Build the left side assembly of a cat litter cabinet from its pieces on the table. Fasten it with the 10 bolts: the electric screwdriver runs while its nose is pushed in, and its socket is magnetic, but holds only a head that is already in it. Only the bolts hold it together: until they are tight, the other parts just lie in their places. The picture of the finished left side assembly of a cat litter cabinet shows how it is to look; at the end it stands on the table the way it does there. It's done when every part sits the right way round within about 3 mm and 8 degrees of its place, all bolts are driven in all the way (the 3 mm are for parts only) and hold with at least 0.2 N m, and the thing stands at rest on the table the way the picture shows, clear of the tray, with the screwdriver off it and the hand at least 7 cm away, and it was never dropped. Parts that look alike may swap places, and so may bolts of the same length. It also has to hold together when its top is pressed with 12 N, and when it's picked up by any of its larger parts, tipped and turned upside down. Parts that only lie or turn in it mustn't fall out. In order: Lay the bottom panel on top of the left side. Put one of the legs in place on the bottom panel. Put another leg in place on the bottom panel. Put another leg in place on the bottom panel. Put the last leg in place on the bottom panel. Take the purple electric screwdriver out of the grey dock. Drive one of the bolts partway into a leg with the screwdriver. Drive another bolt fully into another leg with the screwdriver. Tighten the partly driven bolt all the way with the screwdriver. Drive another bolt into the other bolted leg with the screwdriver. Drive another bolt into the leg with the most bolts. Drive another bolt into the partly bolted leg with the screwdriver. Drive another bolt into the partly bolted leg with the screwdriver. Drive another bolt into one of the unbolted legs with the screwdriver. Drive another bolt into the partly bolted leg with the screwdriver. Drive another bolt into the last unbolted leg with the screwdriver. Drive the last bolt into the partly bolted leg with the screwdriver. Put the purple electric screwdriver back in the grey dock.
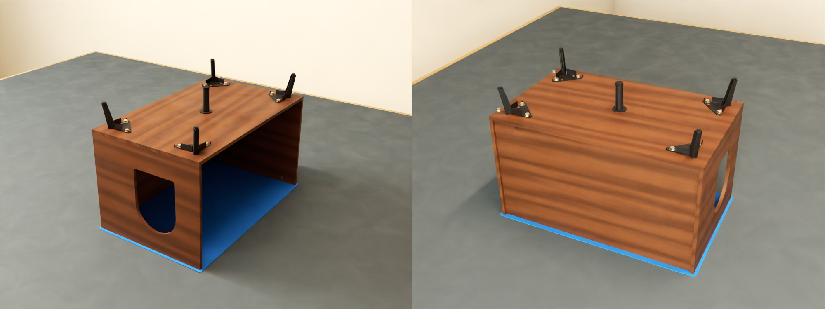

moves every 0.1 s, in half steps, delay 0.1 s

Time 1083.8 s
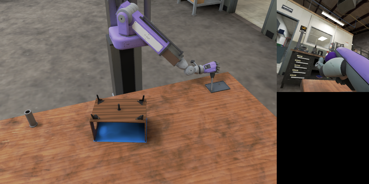C539 R640735602575554538564427477000t536565602i520531574m505529574r492526569l480527568e566715595

R488496503
Rm500500499
R498498500498498502500
hold
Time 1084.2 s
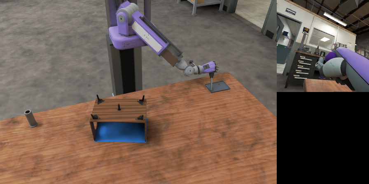C539 R638735602574554540565427479000t536565602i519531574m505529574r492526569l480527568e565715594

Rm501500499
R498496500500500500500l503501485
Ri500499494
hold
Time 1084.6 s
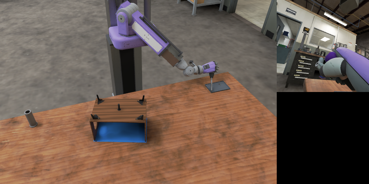C539 R639735602574554540565427479000t536565602i519531574m506529574r492526569l480527568e565715594

hold
hold
hold
hold
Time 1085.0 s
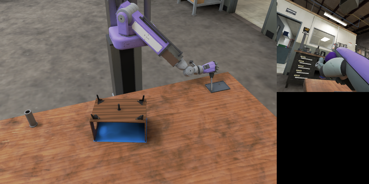C539 R639735602574554540565427479000t536565602i519531574m506529574r492526569l480527568e566715594

hold
hold
Rm500500498
hold
hold
Rl502500485
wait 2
Ri501499494
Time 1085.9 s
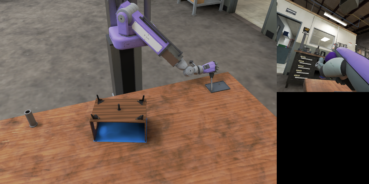C539 R639735602574554540565427479000t536565602i519531574m505529574r492526569l480527568e566715594

Rm499500499
Rr499503484
hold
hold
Rl503501485
hold
Rm501500498r500503484
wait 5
R492496500498496500500l503500485
R484494503500492500500
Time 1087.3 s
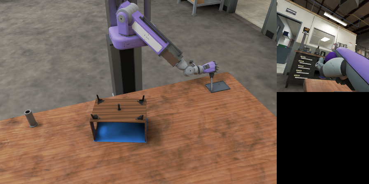C539 R639735602574554540565427479000t536565602i519531574m506529574r492526569l480527568e566715594

R484496503500492500500
R490498499
R496498498498498502500i502498494
R500500498496500502500
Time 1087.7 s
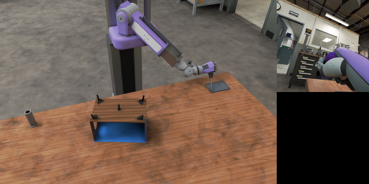C539 R636735602572554543566427482000t536565602i519531574m506529574r492526569l480527568e564715593

R500506500492500502500
R498514504488500501500
R498520506484498501500
R498524506480498503500i501499493l502500485
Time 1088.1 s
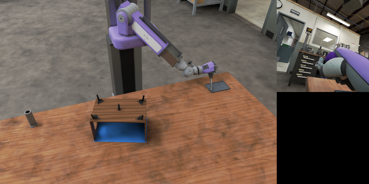C539 R636737603572556540566426485000t536565602i520531574m506529574r492526569l480527568e565716594

R498518504484498503500m499499499
hold
hold
Ri500499494
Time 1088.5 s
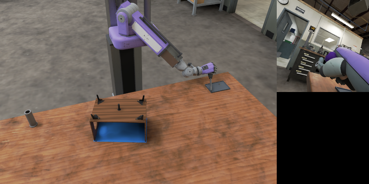C539 R637741604571560536567426491000t536565602i519531574m506528574r492526569l480527568e565717595

Rl503500485
hold
Rm501500498
hold
hold
hold
Rm500501499
hold
Ri501500494
hold
hold
Rt498503499
hold
hold
Rm500500498
Ri501499494
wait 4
Rm499499499
Rr499503484
hold
hold
Ri501498494m500500498
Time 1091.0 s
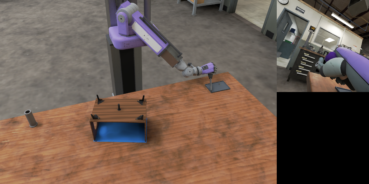C539 R637741604571560536567426491000t536565602i519531574m506529574r492526569l480527568e565717595

hold
Rm501500498
hold
Rt497503498
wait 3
R492492496502496500500
R484480497508492500500
R480474497512488501500
R486482499508490504500
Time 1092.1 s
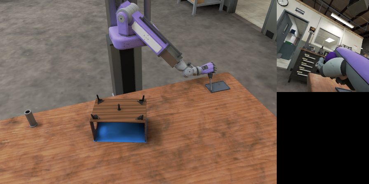C539 R635738604570558541567426490000t536565602i519531574m506529574r491526569l480527568e563716592

Ri501499494m500501499r500503484
R496500500498496504500t498503498
hold
R496498498
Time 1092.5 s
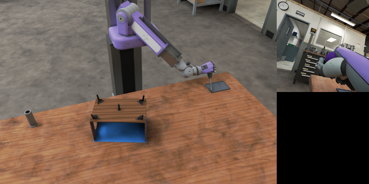C539 R633738604567559545569428490000t536565601i519531574m506529574r492526569l480527568e563715591

R498496496
hold
R498498496t499502499l502500486
R498500496496500502500i500500494
R498504496494500502500m500500498
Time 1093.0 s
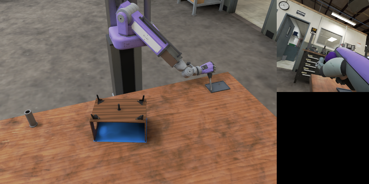C539 R633738604567559545569429491000t536565601i519531573m506529574r492526569l480527568e563715591

R498506498492498500500
R498510500490498501500l503501486
R498512500488500501500i501499494
R498510500490500503500t498502500m500499499
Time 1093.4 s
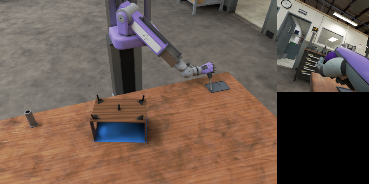C539 R633740605567561542569428494000t536565601i519532573m506529574r492526569l480528569e563716592

hold
R498498498l502500485
R498496496
hold
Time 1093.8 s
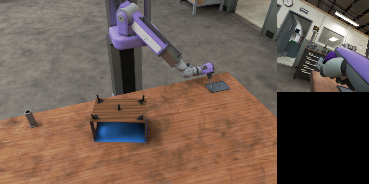C539 R634741605567563541570429495000t536565602i519532573m506528574r492526569l480527569e564716592

Rt498503498r499503484
hold
hold
hold
hold
Rm499500498
hold
hold
hold
hold
Rm501501499
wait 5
Rm500500498
hold
hold
hold
Rl503500484
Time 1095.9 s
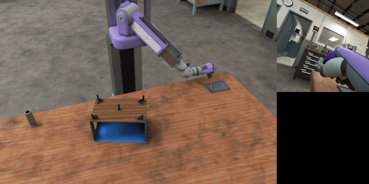C539 R634741605567563541570429495000t536565602i519531574m506529574r492526569l480527568e564716592

hold
Ri501498495m500499498
hold
hold
Rm500500499
hold
hold
Rt498503498
Ri501499494
hold
hold
Rl502500485
Rr500503484
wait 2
Ri501500495
Rt498503499
R496496496
R498484496504498500500
